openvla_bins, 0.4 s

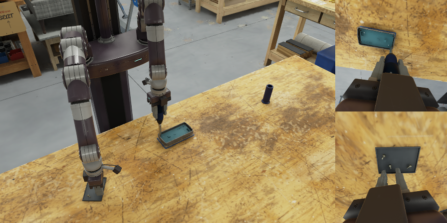R -275 315 1138, 0 75 66, -15 -65 75, 26. L -37 9 1279, 1 76 65, -85 35 -40, 37. Base. Camera 1767, 0 -76 -65

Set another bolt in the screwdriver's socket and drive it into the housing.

126 129 130 130 137 118 10 128 128 128 128 128 128 74 128 128 128
